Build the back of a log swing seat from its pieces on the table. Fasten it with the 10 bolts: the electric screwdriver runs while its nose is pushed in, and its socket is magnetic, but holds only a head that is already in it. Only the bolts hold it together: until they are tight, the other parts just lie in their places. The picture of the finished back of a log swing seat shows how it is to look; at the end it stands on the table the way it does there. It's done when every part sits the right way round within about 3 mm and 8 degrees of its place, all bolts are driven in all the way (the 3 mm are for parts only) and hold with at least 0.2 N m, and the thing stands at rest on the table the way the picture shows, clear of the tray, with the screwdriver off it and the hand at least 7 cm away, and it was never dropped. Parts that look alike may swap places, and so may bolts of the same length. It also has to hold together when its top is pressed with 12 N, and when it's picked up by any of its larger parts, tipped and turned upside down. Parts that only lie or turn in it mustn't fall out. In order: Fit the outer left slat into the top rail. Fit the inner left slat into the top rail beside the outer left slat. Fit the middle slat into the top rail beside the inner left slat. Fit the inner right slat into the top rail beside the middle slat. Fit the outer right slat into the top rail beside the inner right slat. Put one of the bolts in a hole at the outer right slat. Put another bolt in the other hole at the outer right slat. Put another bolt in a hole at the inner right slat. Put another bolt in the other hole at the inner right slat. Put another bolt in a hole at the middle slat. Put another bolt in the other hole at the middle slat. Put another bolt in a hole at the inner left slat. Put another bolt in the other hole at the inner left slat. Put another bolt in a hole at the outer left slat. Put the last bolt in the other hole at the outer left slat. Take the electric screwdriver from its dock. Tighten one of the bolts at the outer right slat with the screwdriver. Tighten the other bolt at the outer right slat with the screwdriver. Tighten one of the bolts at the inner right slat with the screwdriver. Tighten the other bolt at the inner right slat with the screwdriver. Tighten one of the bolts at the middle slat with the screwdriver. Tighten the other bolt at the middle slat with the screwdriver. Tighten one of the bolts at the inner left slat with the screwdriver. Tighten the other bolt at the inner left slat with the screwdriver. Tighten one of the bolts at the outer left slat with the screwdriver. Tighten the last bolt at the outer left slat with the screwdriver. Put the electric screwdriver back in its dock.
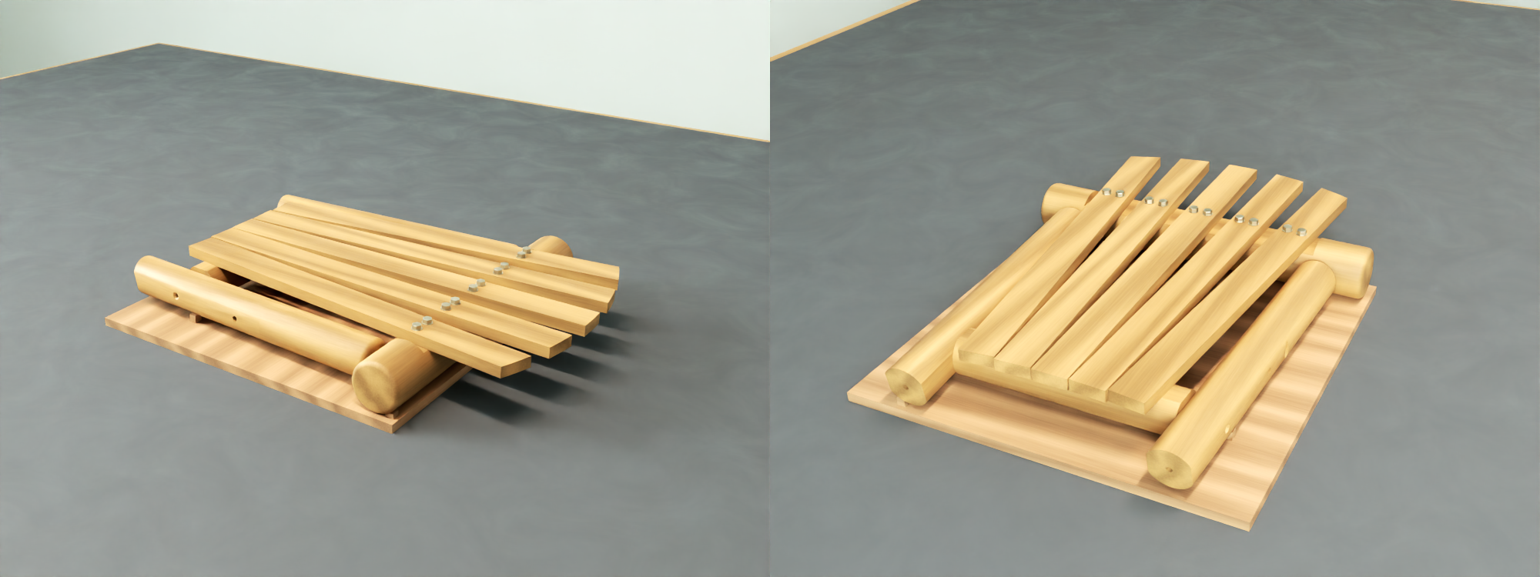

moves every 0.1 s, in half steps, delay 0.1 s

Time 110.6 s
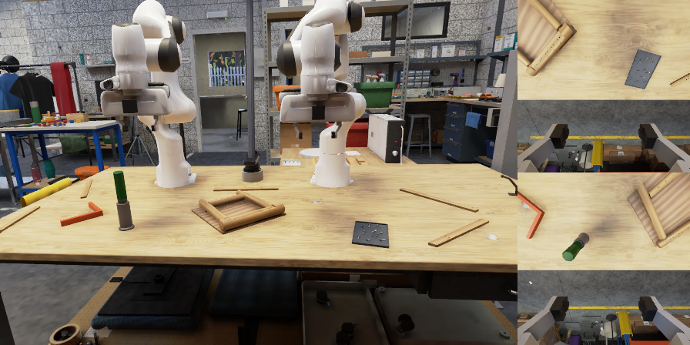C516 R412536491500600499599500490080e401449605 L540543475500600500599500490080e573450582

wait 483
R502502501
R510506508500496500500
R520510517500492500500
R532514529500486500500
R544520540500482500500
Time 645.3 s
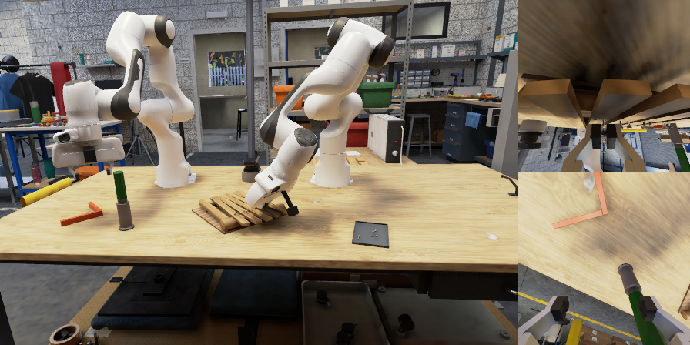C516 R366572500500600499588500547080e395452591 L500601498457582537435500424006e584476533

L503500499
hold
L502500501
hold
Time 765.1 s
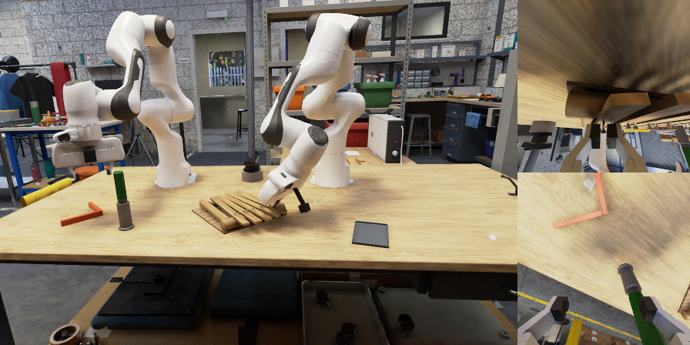C516 R366572500500600499588500547080e394452591 L510601504457582537435500424015e569465545

hold
hold
hold
hold
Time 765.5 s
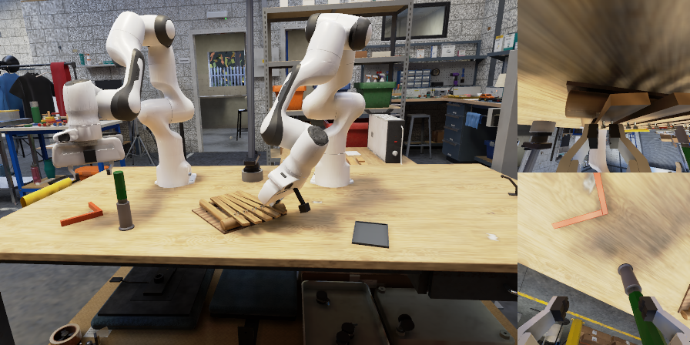C516 R366572500500600499588500547080e394452591 L510601504457582537435500424012e569465545

hold
hold
hold
hold
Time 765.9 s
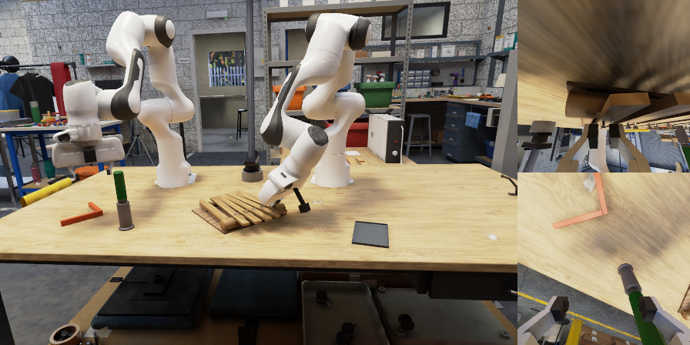C516 R366572500500600499588500547080e394452591 L510601504457582537435500424012e569465545

hold
hold
hold
hold
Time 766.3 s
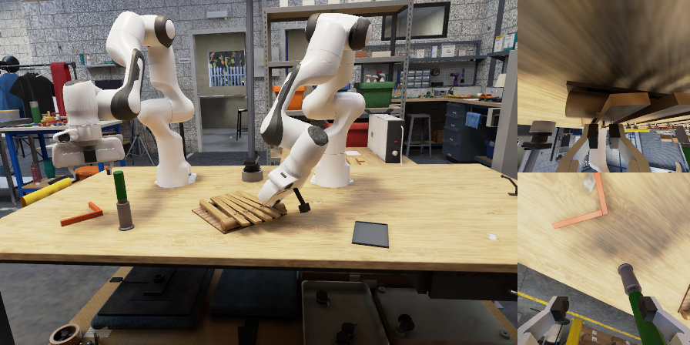C516 R366572500500600499588500547080e394452591 L510601504457582537435500424012e569465545

hold
hold
hold
hold
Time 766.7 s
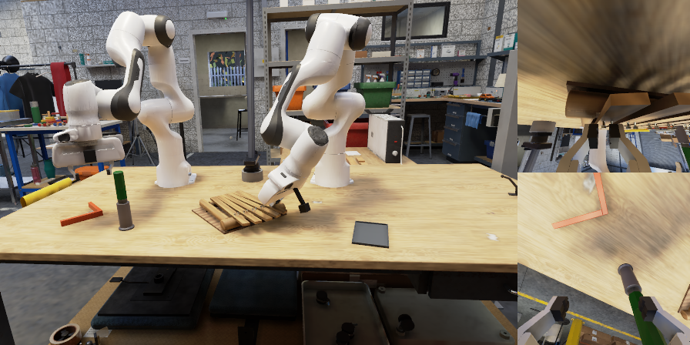C516 R366572500500600499588500547080e394452591 L510601504457582537435500424012e569465545

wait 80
R500496500 L500498500
R504488499 L501494498
R509476499 L503486499
R516460495500502500500 L507476498499500497500
R528448492e461496542 L516466497497502495500
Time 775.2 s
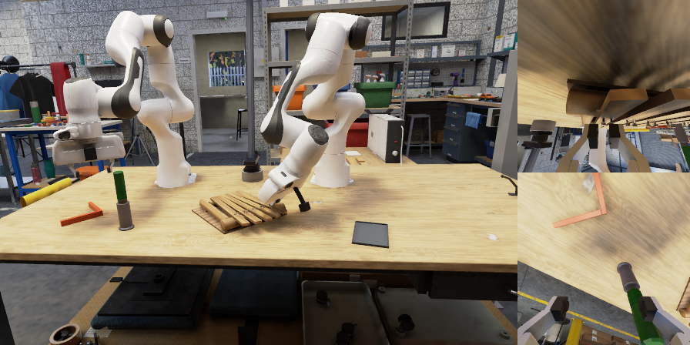C516 R367569500500600499588500547080e392451594 L510600504457582537435500424012e569465546

R542446486500502500500 L531458489494502494500
R554454484500504500466 L546452481492500491500
R562472482 L562450478491500489500
R562492482502504501500 L573452475488500486500
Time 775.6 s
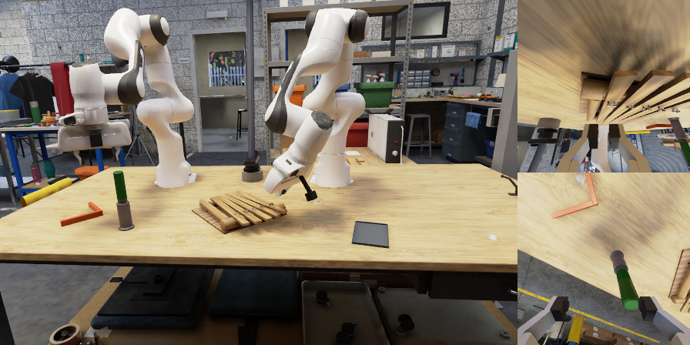C516 R376559497500600499589501545080e386450601 L516591502461586533435500424012e570459555

R558510483 L585460473488500484500
R547518486 L593468467487500483500
R530522491 L597474466487500483500
R516518495498502499500 L598476464487500483540
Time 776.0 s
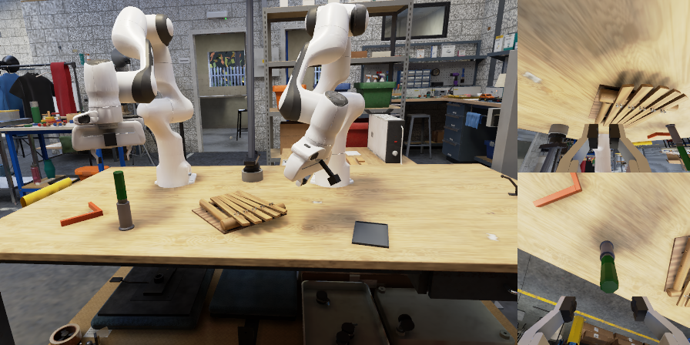C516 R388559494499600500590501543055e391450597 L534582496471592525435500424012e572454566

L600478465487500483540
L599480467487500483540
R500500500 L600482465487500483540
L598484463485500482540
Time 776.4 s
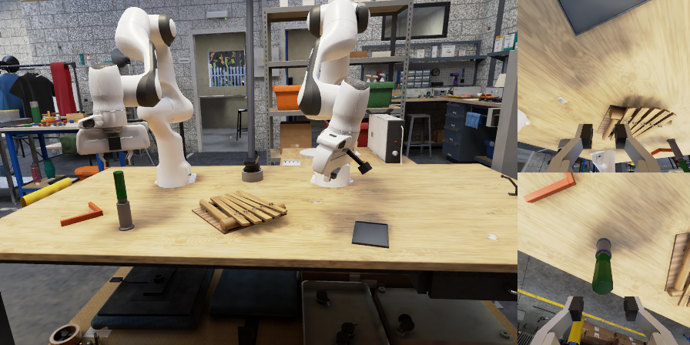C516 R390562493500600499590501543046e394451596 L555577488482597515435500424032e575452571

L596484464487500483534
L586484467488500486500
L572486473490500486500
L557490479491500489500
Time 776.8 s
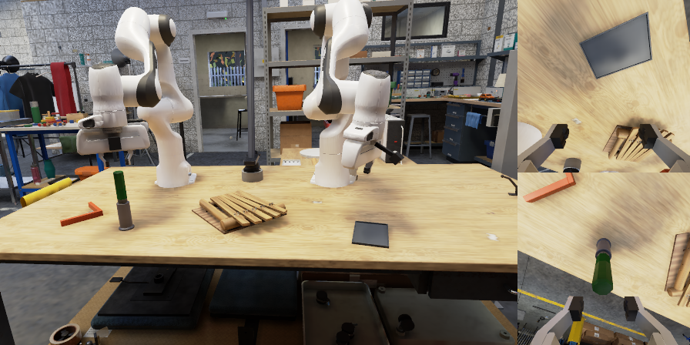C516 R390562493500600499590501543046e394451596 L576574481493600506435500424080e578452572

L540494486492500491500
L525498493
L509498497
hold
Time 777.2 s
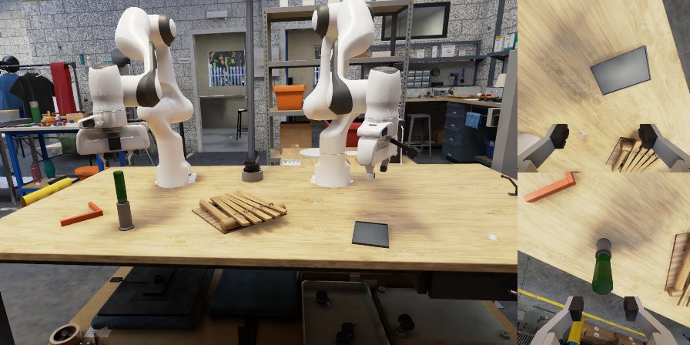C516 R390562493500600499590501543046e394451596 L585572478499600501435500424080e579452572

L500500500
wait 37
R501506498500496500500
R501514498500492500500
R500528500500490500500
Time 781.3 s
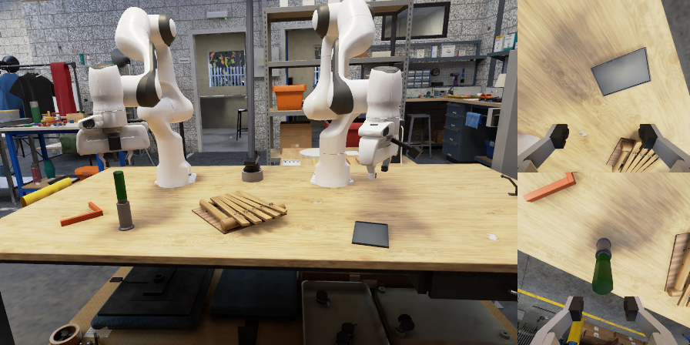C516 R390562493500600499590501544046e394451595 L585572478500600501435500424080e579452572

R498540499500488500503
R498546499
R500544500500496500492
R500538500
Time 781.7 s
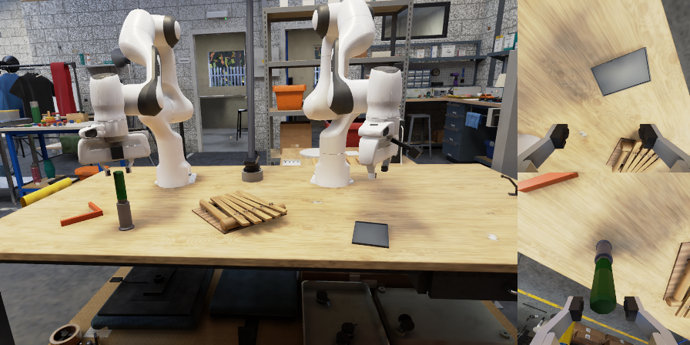C516 R390570493500600499587500550049e400452590 L585572478500600501435500424080e579452572

R502532501
R502522501
R500514500
R500508500
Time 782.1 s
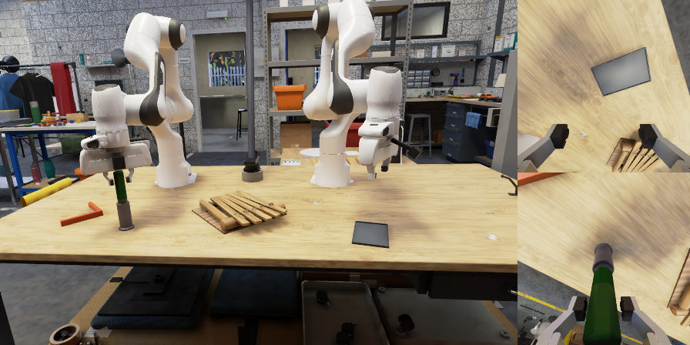C516 R390577493500600499586500551038e405454584 L585572478500600501435500424080e579452572

R499506502
hold
hold
R500500500500500500462
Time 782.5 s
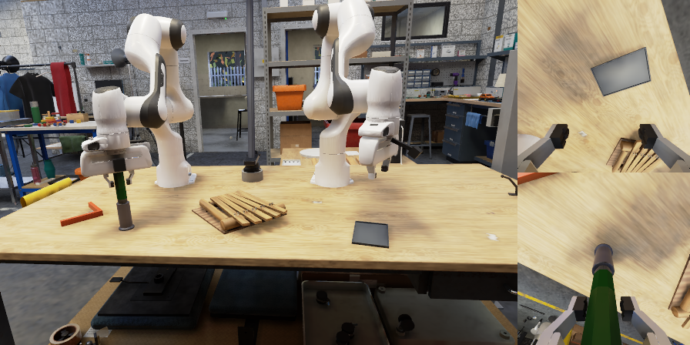C516 R390578493500600499586501551038e406454584 L585572478500600501435500424080e579452572

hold
hold
hold
hold
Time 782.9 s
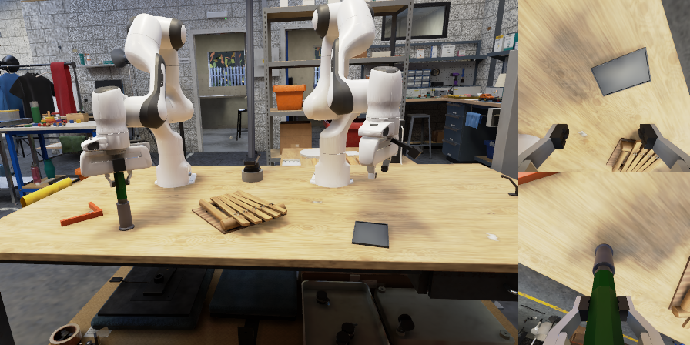C516 R390578493500600499586501551029e406454584 L585572478500600501435500424080e579452572

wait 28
R502496501
R501488503
R499472502
R500456500
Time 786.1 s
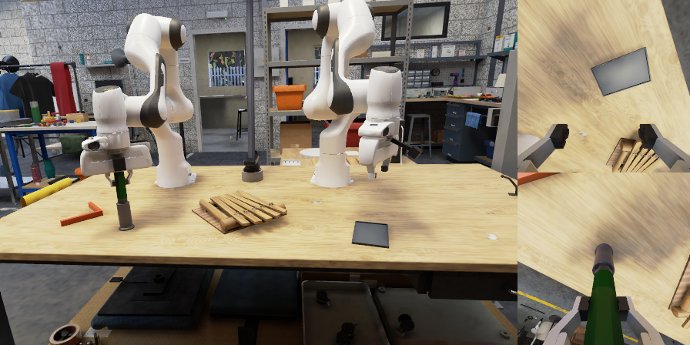C516 R390577493499600499586501551029e405454585 L585572478500600501435500424080e579452572

R501436498
R503422499
R507418498
R513420498e448494544
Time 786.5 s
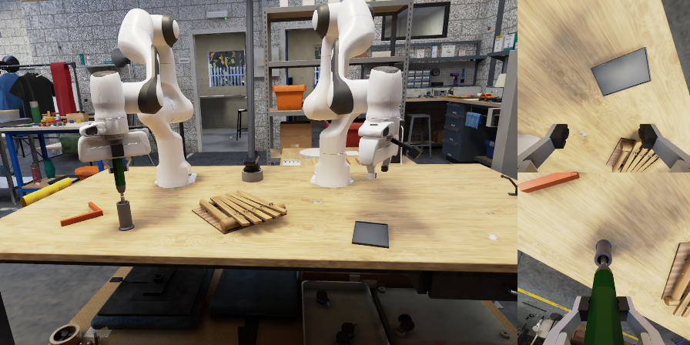C516 R390565493500600499586501551029e396451594 L585572478500600501435500424080e579452572

R531432495502500501500
R551448493504500501500
R575472489504498501500
R590492483504496501500
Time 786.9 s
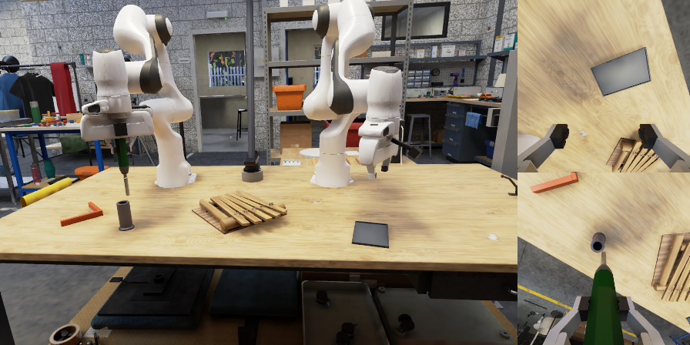C516 R397551492499600500586500551029e389450601 L585572478500600501435500424080e579452572

R598506483505496504500
R602510483503498503500
R604512483504498501500
R606512484504498501500
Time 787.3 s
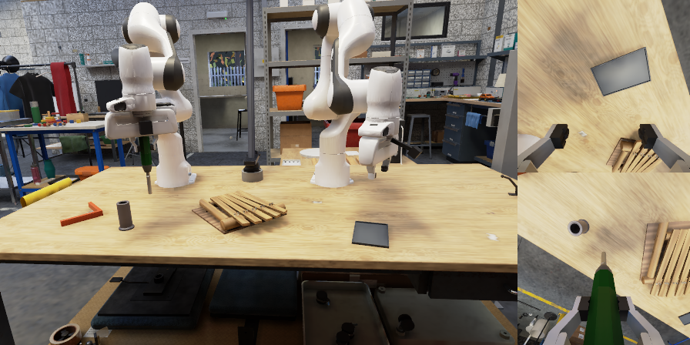C516 R417550489497600503585501552029e399451595 L585572478500600501435500424080e579452572

R604512483503498503500
R604512483503498503500
R602514483504496501500e574524472
R600516482504496501500
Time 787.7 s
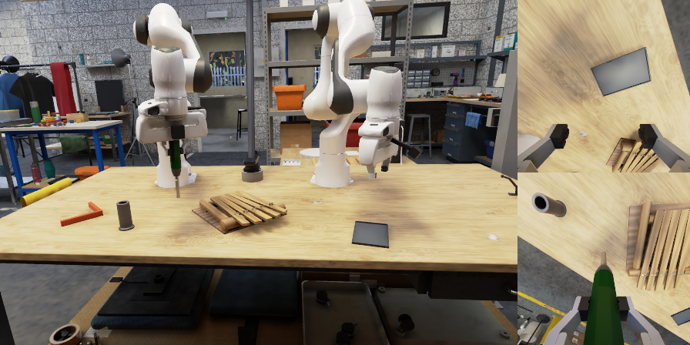C516 R440553485495600506585501553029e413454587 L585572478500600501435500424080e579452572

R602520485503498503500
R602524485503498503500
R599528486504498501500
R591530485504498501500
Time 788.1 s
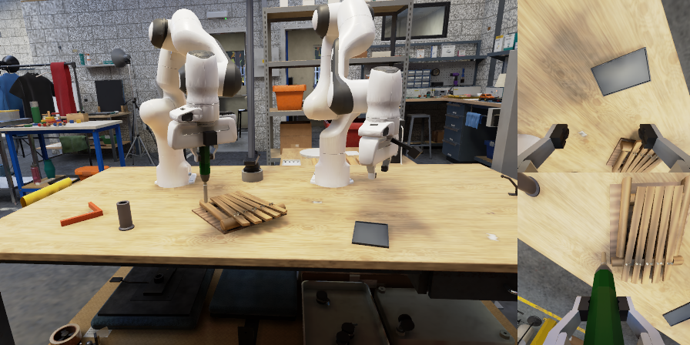C516 R462558482493599509584501555029e429461581 L585572478500600501435500424080e579452572

R578528487502498501500
R562524491502498501500
R540518492
R525512495502500501500
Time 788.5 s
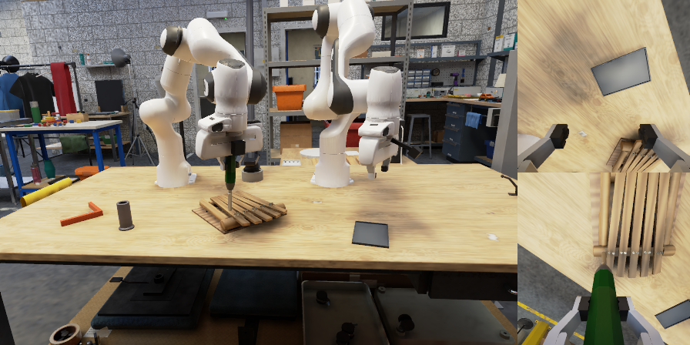C516 R480564479492599512583500556029e439470576 L585572478500600501435500424080e579452572

R511504497
R504500499
hold
R500498500
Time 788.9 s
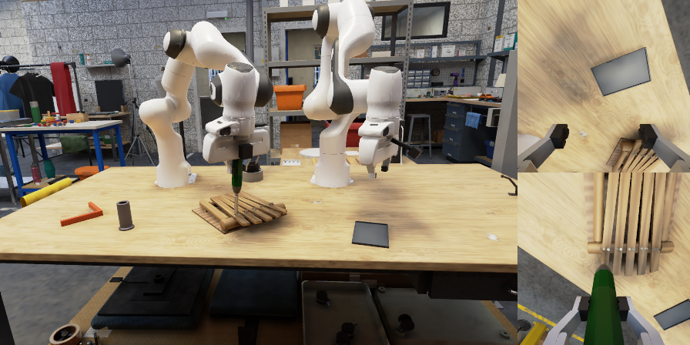C516 R483566479491599513583500556029e441472574 L585572478500600501435500424080e579452572

hold
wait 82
R497500503
R496502507
R495504509
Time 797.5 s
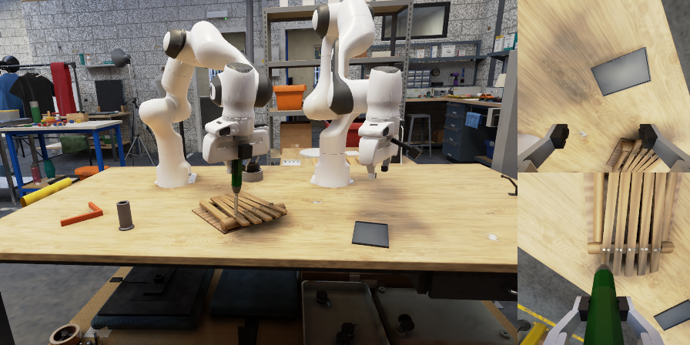C516 R483566479491599513583500556029e441472574 L585572478500600501435500424080e579452572

R496504507
R496500505
hold
R499500502
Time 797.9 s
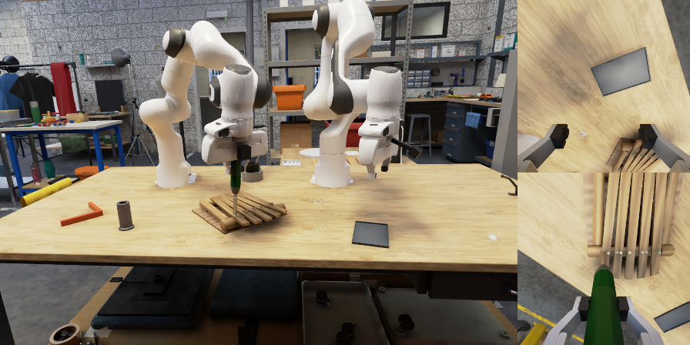C516 R482567480492599513583500556029e440471575 L585572478500600501435500424080e579452572

R499500502
R499500502
R499500502
R499500504498500499500
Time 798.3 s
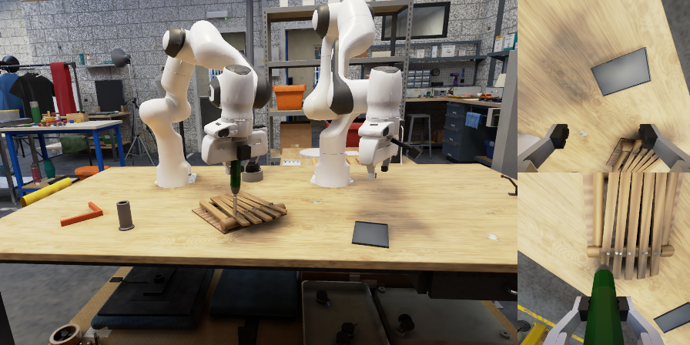C516 R482567481491599513583500556029e440471575 L585572478500600501435500424080e579452572

R496500505497500497500
R494500506493500496500
R493500508491500495500
R494498511491500495500
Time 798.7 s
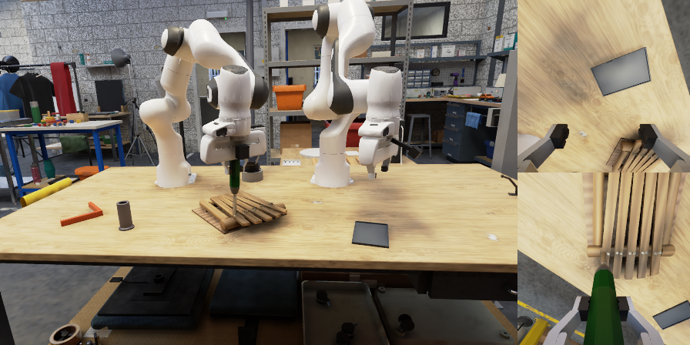C516 R481567482494599509583500556029e439469577 L585572478500600501435500424080e579452572

R492498512491500495500
R492500512491500495500
R494500511493500496500
R495502509495498496500
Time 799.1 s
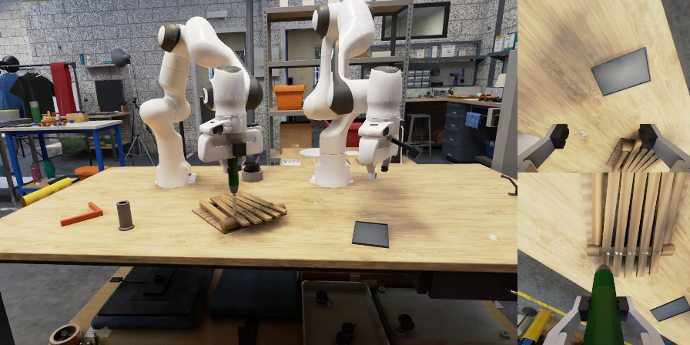C516 R479567484499600502583500556029e435465581 L585572478500600501435500424080e579452572

R496502505497498497500
R497504501498500499500
R500506500
R500508500
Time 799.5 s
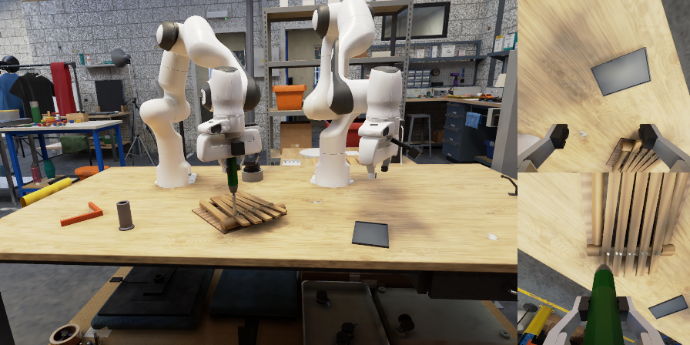C516 R479567485500600499583500556029e434463582 L585572478500600501435500424080e579452572

hold
hold
hold
hold
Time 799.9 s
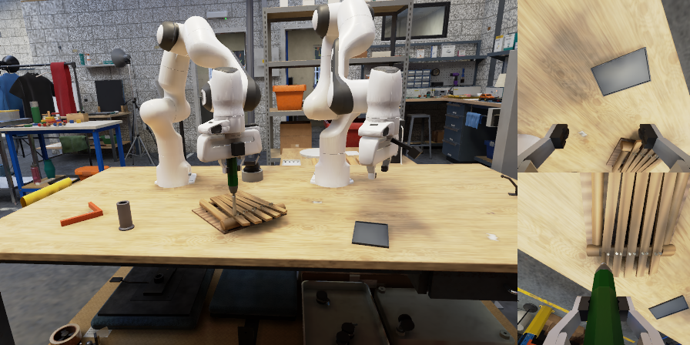C516 R479568485500600500583500556029e434463582 L585572478500600501435500424080e579452572

hold
hold
hold
R500506500
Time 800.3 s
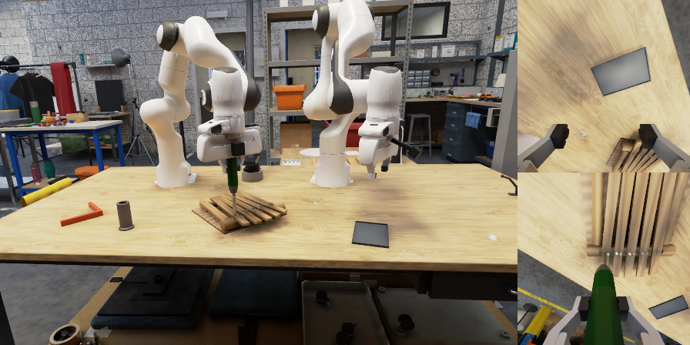C516 R479568485500600500583500556029e434463582 L585572478500600501435500424080e579452572

R500508500
R500510500
R500510500e510504501
R500510500
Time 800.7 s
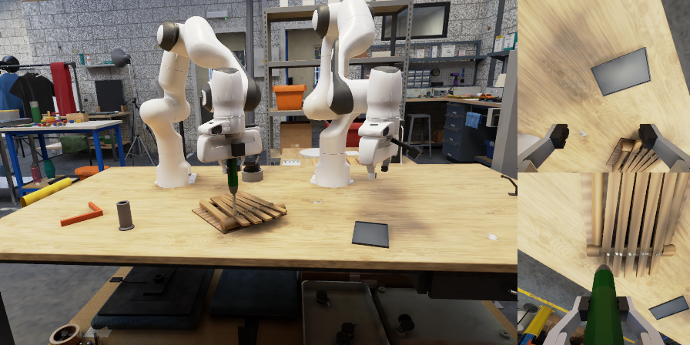C516 R479568485500600500583500556029e434463582 L585572478500600501435500424080e579452572

hold
R500510500
hold
hold
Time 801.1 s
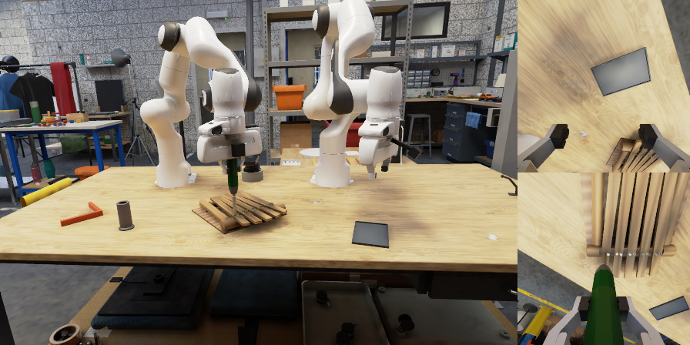C516 R479568485500600500582500557029e435464582 L585572478500600501435500424080e579452572

hold
hold
hold
R499510502
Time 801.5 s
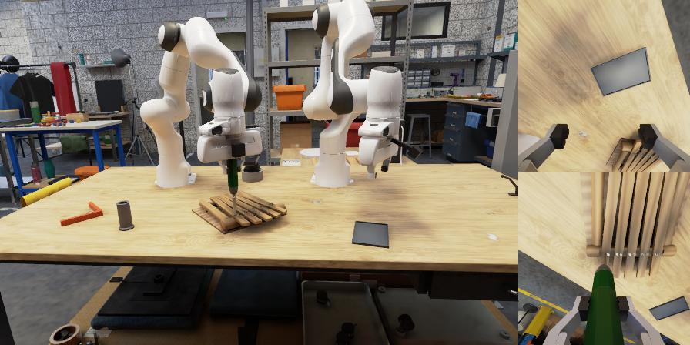C516 R479568485500600500582500557029e435464582 L585572478500600501435500424080e579452572

hold
hold
hold
hold
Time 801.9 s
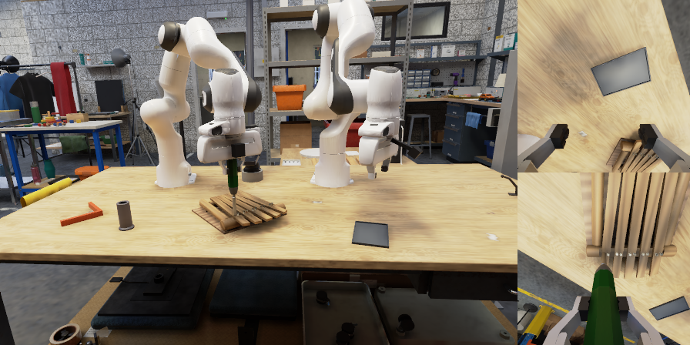C516 R479569485500600499582500557029e435464582 L585572478500600501435500424080e579452572

hold
R500510500
hold
R499510502
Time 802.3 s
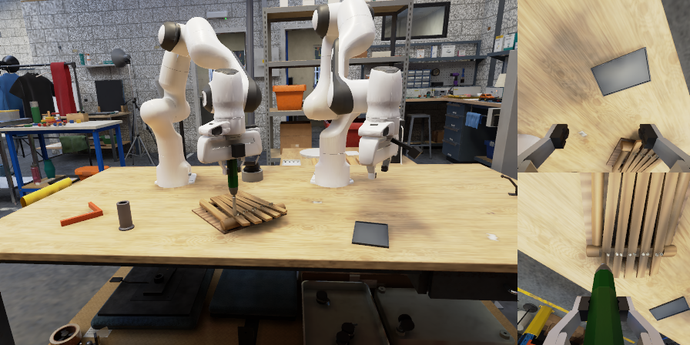C516 R479569485500600500582500557029e435464582 L585572478500600501435500424080e579452572

hold
hold
hold
R500510500
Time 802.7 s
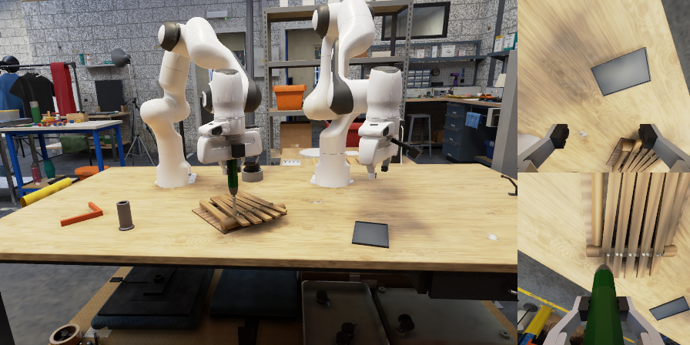C516 R479569485500600499582500557029e435464582 L585572478500600501435500424080e579452572

hold
R500510500
hold
R499512502
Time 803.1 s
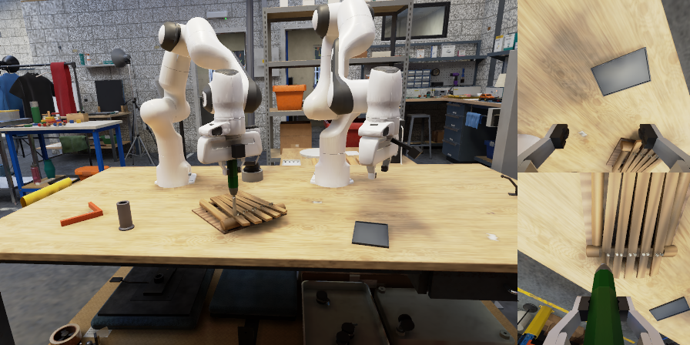C516 R479569485500600499582500557029e435464582 L585572478500600501435500424080e579452572

hold
hold
hold
hold
